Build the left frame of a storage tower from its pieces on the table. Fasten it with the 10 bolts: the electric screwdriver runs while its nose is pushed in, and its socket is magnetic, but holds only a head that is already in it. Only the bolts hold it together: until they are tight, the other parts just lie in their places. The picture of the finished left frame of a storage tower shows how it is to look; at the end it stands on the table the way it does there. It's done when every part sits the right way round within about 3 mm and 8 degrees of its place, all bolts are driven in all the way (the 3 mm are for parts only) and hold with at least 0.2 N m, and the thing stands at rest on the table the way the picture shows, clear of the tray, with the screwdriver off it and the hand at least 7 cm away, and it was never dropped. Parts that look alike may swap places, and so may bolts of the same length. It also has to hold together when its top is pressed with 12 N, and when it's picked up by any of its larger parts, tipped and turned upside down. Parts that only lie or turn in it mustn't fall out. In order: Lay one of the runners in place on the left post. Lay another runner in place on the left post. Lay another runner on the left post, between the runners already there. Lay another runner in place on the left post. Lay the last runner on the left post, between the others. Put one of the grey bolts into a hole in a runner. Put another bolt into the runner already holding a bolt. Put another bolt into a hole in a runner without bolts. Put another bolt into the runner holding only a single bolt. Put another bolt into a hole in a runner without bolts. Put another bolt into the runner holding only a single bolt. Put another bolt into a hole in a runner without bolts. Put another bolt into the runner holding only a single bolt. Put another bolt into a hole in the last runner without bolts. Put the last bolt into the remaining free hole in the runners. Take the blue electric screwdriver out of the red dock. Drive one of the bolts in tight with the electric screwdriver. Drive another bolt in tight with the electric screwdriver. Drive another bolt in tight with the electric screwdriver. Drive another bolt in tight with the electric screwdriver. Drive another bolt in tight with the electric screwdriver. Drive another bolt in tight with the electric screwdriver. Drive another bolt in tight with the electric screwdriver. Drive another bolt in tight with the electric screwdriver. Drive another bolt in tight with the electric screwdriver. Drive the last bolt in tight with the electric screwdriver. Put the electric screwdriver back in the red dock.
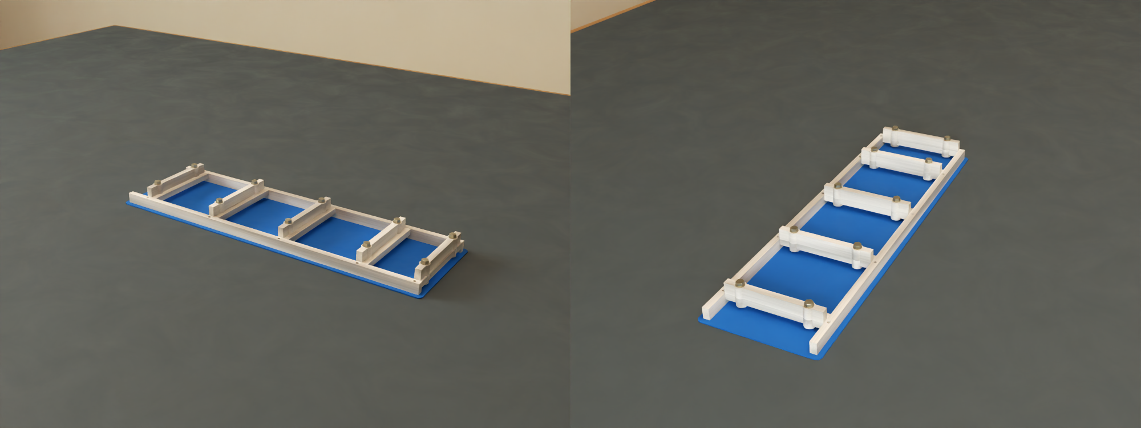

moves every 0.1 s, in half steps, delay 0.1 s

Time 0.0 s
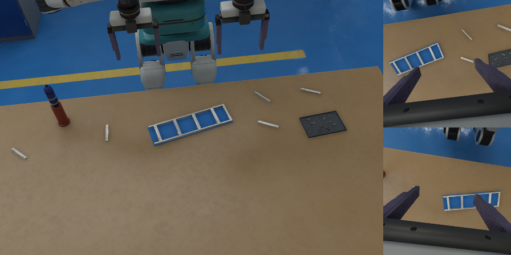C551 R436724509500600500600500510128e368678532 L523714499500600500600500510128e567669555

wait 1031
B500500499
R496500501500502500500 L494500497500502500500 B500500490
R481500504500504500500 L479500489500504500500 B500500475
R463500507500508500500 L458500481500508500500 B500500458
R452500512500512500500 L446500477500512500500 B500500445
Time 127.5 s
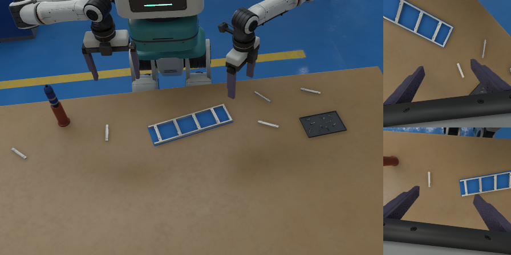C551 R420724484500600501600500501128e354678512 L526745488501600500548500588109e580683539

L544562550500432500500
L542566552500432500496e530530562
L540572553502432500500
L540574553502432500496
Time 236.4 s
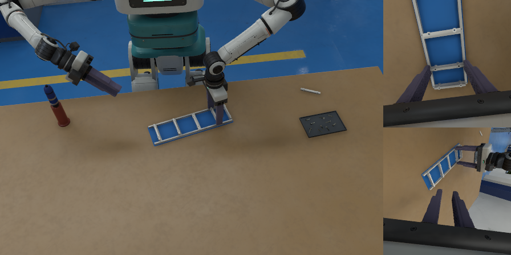C551 R417743486579557479556418485024e318697558 L502787492501600501467500594083e562683516

hold
hold
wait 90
R502500500502500500500 L500496500
R506502499506500499500 L502490500
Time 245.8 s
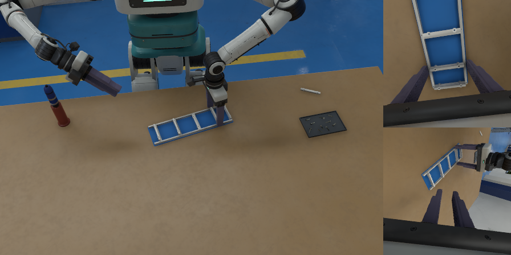C551 R417743486579558479556418485024e318697558 L502787492501600500467500594090e562683516

R519502496515504496510 L502478500
R535500492529510494500 L502468500
R554498489543514491523 L512468503500502500500
R568500486556516491500 L529482508500506500500
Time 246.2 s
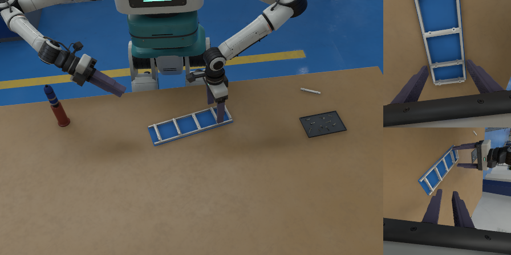C551 R423743484581557485551420469024e319699553 L502782492501600500468500595090e563681518

R576500487564518492536 L551494514500512500491e545512544
R580500488565518492500e549504413 L574500521500516500500e564526567
R582500488565518496513 L589500527500518500482
R580500488566518500500 L597502530500520500500e567532595
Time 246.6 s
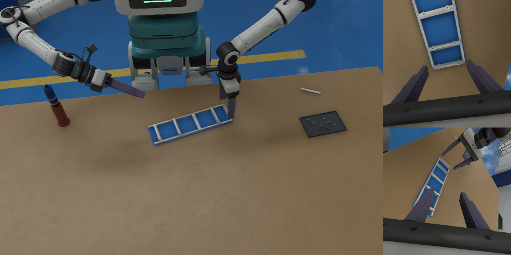C551 R440744481583555502540442429070e328701534 L515780496501600500477500597080e573683528

R578502490564518502512 L599502533502522500491
R572502491560516504500 L599500533502522500500
R561504494552514504511 L599500533500520500491
R547504494540512505500 L603504533500520498500
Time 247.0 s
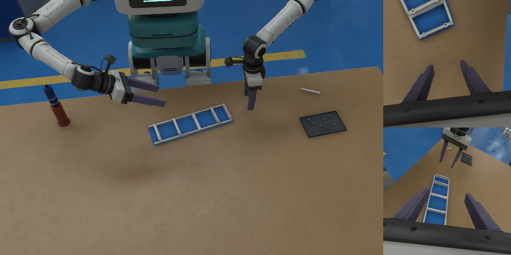C551 R457744479584552518530484406095e343701517 L537780502500600500493500600054e587689550

R531502496526508503500 L607506532500522498491
R515500496 L605504531500522498500
R504500497502500500500 L601504533500522498491
L601508531500522498500
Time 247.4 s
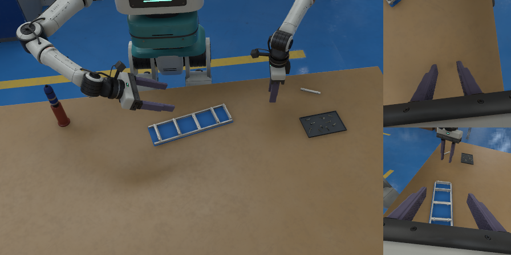C551 R462744478584550523526500404096e350702512 L561781510500600500509500600036e591695573

R500500500 L601510531500520498491
L599508533500520500500e493518556
R498500502e496496501 L597504532500522500493
L593500530500520498500
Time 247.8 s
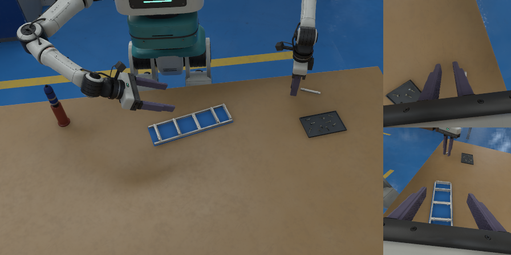C551 R463744478584550523527500404096e350702512 L583783517499600500525500597020e590699588

L577502526500516498500e493508523
L554512519500512498500
L531520508500508498500
L512526503
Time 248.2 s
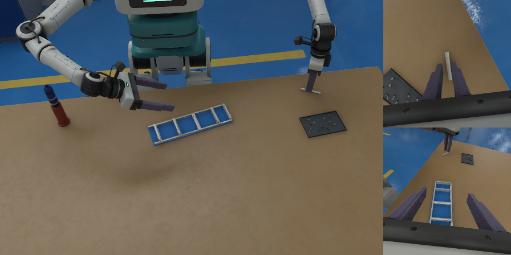C551 R462744478584550523527500404096e350701512 L598785521499600500535500593020e589701594

L502524498
L500518498
L500512500
L502508500
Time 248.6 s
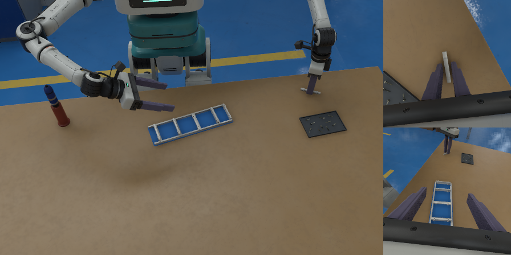C551 R462744478584550523527500404096e350701512 L599789521500600500536500593020e589701592

hold
L500502500
hold
L500500498
hold
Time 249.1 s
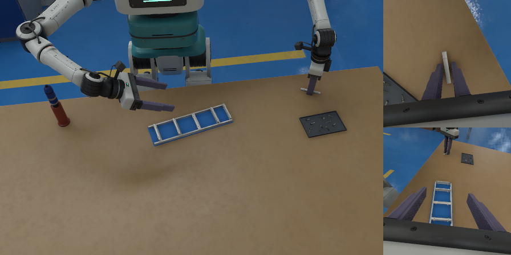C551 R462744478584550523527500404096e350701512 L599790521500600500536500593020e589700592

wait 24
L500500500500500500480
hold
hold
hold
hold
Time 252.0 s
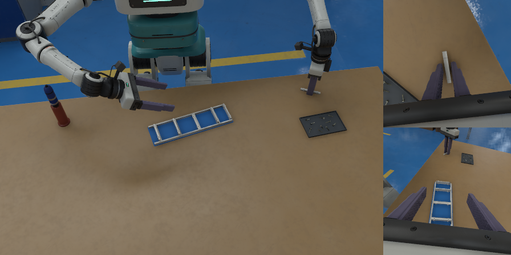C551 R462744478584550523527500404096e350701512 L599790521500600500536500593010e589700592

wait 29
L500498500
L500490500
L500482500
L498472500
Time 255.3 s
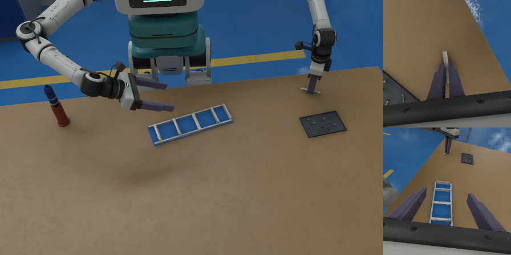C551 R462744478584550523527500404096e350701512 L599789521500600500536500593008e589700592

L492466497500502502500
L479470491500504504500
L460478485499508508500e500506496
L437482476496514514500
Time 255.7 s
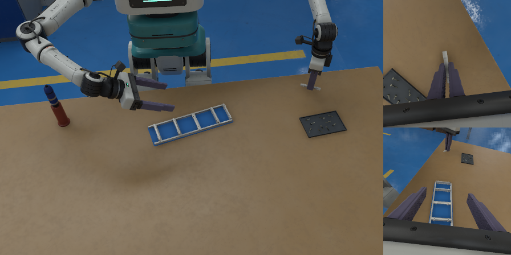C551 R462744478584550523527500404096e350701512 L597783520499600500537501593008e589700593

L419480468494518517500
L409480466492520517500
L403480468492520517500
L401480469492520519500e504500480
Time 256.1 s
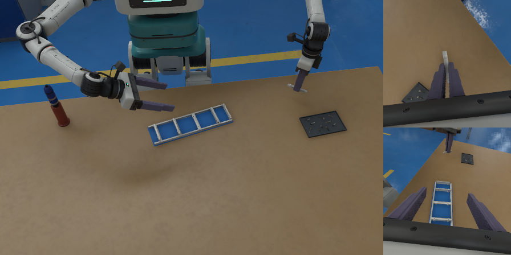C551 R462744478584550523527500404096e350701512 L580779514488599497548509587008e590700590

L403480470489520521500
L403478468490520519500
L403474468490520519500
L405476470488520519500
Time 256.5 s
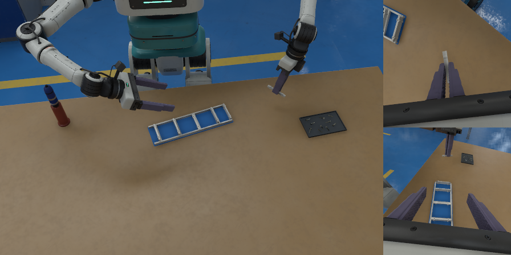C551 R462744478584550523527500404096e350701512 L558774507474596493559522578008e591699585

L409480470486520518500
L409480470486520518500
L405478470486520518500
L405478468486518516500
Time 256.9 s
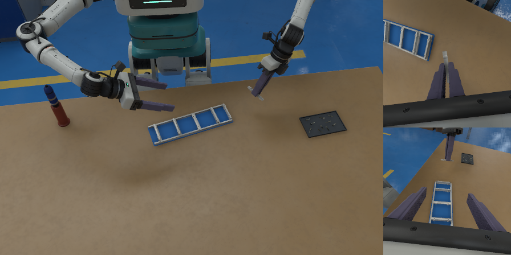C551 R462744478584550523527500404096e350701512 L537769501459591489566537565008e591697577

L406478466484518516500e498482449
L404476466484518518500
L404478466482516518500e493480443
Re500504500 L403476468482516516500
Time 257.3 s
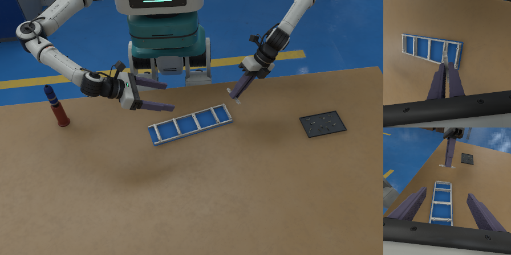C551 R462744478584550523527500404096e350701512 L513764493445582486569554548008e590692562

L403476470482516516500e485484442
L406476474480516516500
R502496500 L410476475480514516500
R504502500 L416484477482512514500
